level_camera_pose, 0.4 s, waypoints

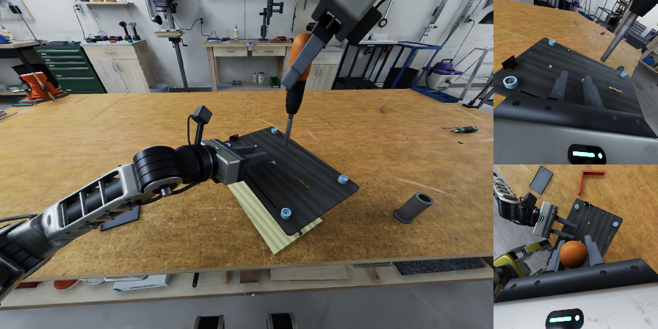R 78 76 308, -46 87 18, 37 0 93, 34. L 22 242 306, 76 30 58, 63 -12 -77, 30. Base. Head -2 42. Camera 449, 0 67 74, 100 0 0
R519519327454587518537500593034 L505560326576530558563488423030 B500500500 E500500

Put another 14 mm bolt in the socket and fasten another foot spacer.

R544518327453587514530500596025 L517559340537568563593479469030
